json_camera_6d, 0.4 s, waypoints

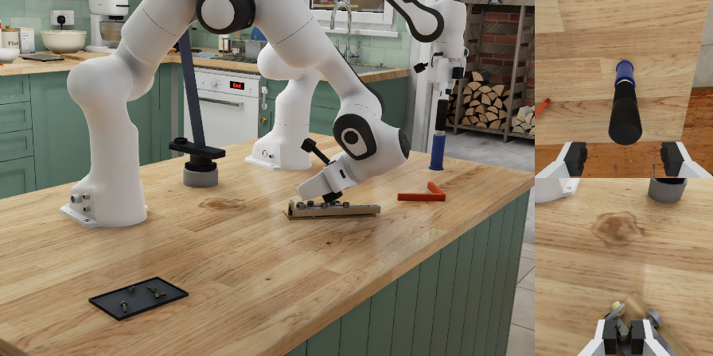R 90 29 1628, -77 37 52, 46 -25 85, 11. L 562 -276 2118, -4 96 26, 65 -18 74, 62. Camera 1295, 3 -96 -27
{"right": {"position": [0.090, 0.029, 1.628], "rotation": [-0.448, -0.894, -0.020, 0.458, -0.248, 0.854], "gripper": 0.011}, "left": {"position": [0.562, -0.276, 2.118], "rotation": [-0.761, -0.201, 0.617, 0.648, -0.177, 0.741], "gripper": 0.062}}

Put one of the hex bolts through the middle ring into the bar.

{"right": {"position": [0.088, 0.035, 1.631], "rotation": [-0.448, -0.894, -0.021, 0.459, -0.250, 0.853], "gripper": 0.000}, "left": {"position": [0.562, -0.276, 2.117], "rotation": [-0.761, -0.202, 0.617, 0.648, -0.177, 0.741], "gripper": 0.062}}
